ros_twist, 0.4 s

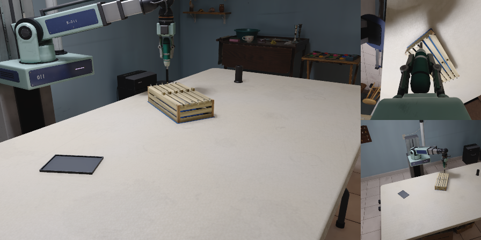R 512 320 205, -1 1 -100, 90 43 -1, 30. Base. Camera 1405 -873 449, -53 77 -35, 82 57 -1

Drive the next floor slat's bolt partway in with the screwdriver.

twist: {linear: {x: -0.001, y: 0.006, z: -0.011}, angular: {x: 0.00, y: 0.00, z: 0.00}}
gripper: {position: 0.000}
cmd_vel: {linear: {x: 0.000, y: 0.000}, angular: {z: 0.000}}
